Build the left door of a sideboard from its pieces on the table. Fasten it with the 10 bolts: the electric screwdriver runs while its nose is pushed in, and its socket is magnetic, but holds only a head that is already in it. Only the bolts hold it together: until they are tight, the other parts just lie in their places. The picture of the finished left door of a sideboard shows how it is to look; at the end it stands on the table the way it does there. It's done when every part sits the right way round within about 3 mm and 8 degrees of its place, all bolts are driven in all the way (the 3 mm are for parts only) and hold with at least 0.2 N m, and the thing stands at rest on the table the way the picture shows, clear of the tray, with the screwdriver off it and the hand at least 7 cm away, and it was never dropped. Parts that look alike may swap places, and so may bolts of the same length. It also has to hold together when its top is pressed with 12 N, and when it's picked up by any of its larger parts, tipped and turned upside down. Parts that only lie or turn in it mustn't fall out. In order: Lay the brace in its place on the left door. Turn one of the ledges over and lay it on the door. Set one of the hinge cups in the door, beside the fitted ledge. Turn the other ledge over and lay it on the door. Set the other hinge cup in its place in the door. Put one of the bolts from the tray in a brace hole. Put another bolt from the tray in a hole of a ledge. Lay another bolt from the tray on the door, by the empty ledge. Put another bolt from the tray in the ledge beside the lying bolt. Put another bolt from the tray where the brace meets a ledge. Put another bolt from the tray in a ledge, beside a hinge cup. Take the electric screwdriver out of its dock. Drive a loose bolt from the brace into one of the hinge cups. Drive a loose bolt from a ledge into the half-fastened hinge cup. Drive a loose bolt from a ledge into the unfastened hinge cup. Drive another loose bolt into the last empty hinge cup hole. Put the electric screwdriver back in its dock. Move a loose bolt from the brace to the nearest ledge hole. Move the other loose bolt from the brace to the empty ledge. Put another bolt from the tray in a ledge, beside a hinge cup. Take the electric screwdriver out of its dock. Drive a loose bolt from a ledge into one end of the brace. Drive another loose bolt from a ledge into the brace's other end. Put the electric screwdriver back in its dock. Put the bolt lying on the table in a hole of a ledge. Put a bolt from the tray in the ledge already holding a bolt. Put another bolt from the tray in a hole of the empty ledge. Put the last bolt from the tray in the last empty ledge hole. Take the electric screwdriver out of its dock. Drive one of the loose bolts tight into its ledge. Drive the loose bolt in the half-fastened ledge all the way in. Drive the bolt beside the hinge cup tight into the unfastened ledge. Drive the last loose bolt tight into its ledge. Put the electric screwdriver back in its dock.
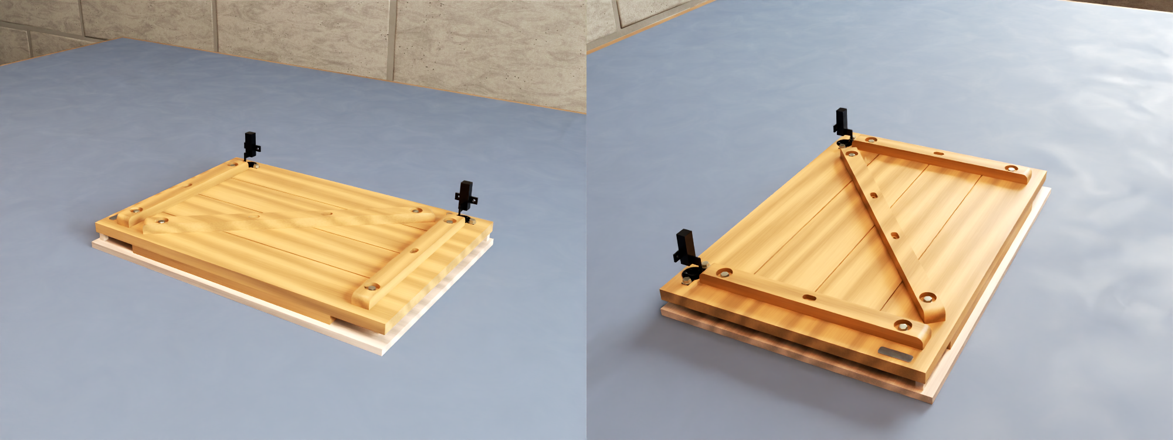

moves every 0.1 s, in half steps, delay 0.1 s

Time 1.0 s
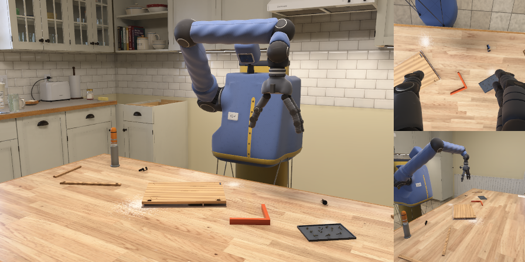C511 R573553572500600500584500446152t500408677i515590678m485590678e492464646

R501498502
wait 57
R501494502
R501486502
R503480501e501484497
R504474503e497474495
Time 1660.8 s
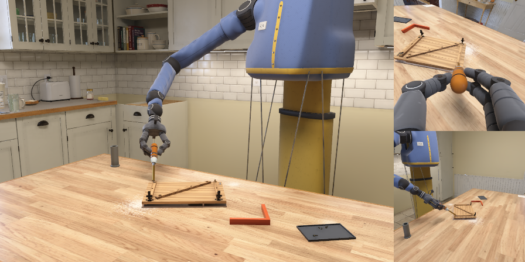C511 R453594637505559419401493488018t500475675i515518677m485513676e464500805

hold
hold
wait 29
R503492505
R503486513
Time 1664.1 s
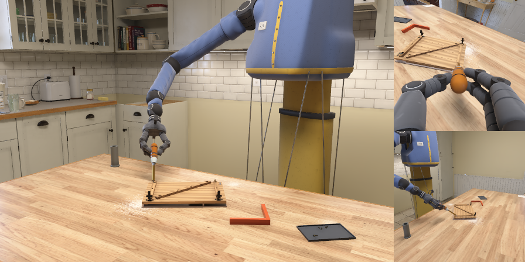C511 R453594636505559419401493488018t500475675i515518677m485513676e464500805

R499480520500498500500
R496476527503496500500
R495474529504496498500
R498474524
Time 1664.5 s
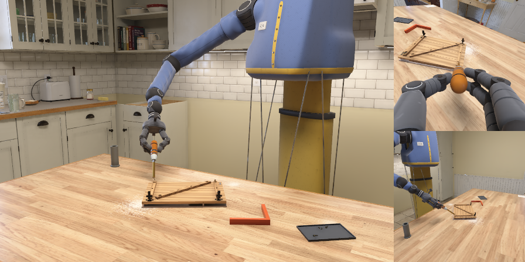C511 R452591640506559419401493487018t500475675i515518677m485513676e464496809

R500484516501498498500
hold
hold
hold
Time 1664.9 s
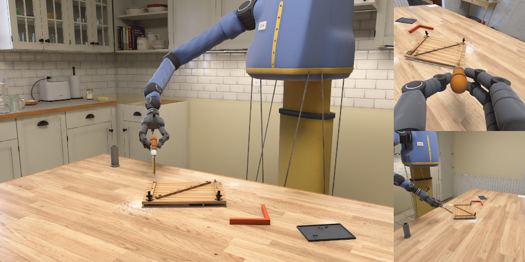C511 R452588645508560421401494485018t500475675i515518677m485513676e464493812

hold
hold
hold
hold
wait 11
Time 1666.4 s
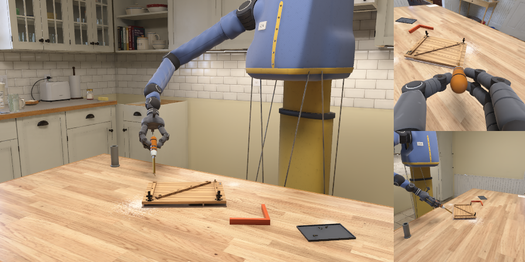C511 R451588644508560421401494485018t500475675i515518677m485513676e464493812

hold
hold
hold
hold
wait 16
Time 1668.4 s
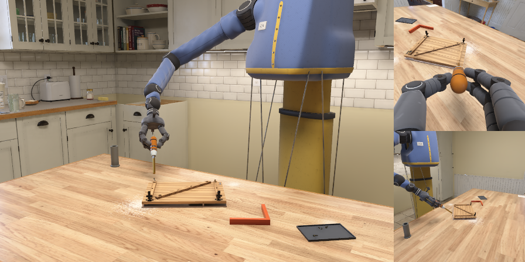C511 R451588644508560421401494485018t500475675i515518677m485513676e464493812

hold
hold
hold
hold
